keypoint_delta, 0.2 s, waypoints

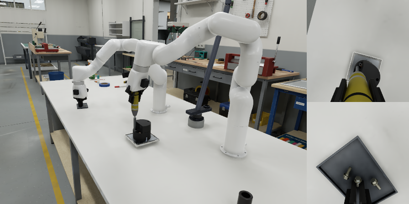R -534 517 1528, 0 100 0, 97 0 -25, 4. L -83 304 1015, -18 97 18, 68 -1 74, 36. Camera 1305, 1 30 95, 100 -3 0

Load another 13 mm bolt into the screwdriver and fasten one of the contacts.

R500498500504500499496500501 L500506499476500476524500528
